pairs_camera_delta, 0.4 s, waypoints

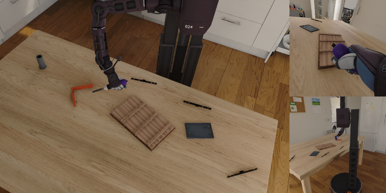R -122 -49 1461, 43 51 75, 22 74 -63, 0, tips 31 55 85, 16 28 61, 5 27 61, -7 24 57, -19 27 49. Base. Camera 1208, 6 -62 -79

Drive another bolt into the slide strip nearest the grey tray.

position x=-72 y=-17 z=+59 rotation rx=+9.9 ry=-13.2 rz=+0.6 thumb thumb_x=-2 thumb_y=+5 thumb_z=-3 index index_x=+2 index_y=+10 index_z=-16 middle middle_x=+1 middle_y=+11 middle_z=-15 ring ring_x=-1 ring_y=+12 ring_z=-10 little little_x=+1 little_y=+9 little_z=-8 | base forward=+0 left=+0 turn_left=+0.0
